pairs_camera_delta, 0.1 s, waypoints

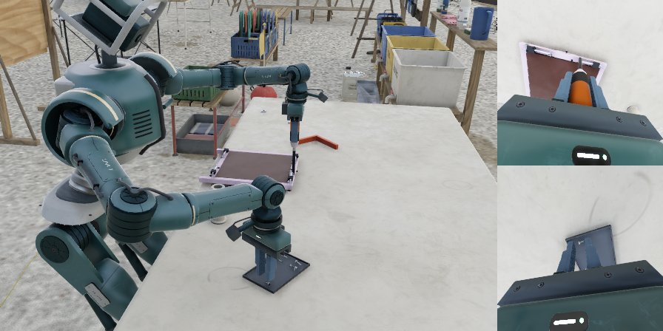R 39 247 1153, 0 91 41, -69 -30 66, 19. L 152 -95 1635, -1 91 41, -17 40 -90, 30. Base. Camera 738, 1 -91 -41

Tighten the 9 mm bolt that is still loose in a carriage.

R: position x=+0 y=-1 z=+0 rotation rx=+0.4 ry=+0.1 rz=-0.2 | L: position x=+0 y=+1 z=-1 rotation rx=+0.3 ry=-0.4 rz=-0.4 grip=-30 | base forward=+0 left=+0 turn_left=+0.0
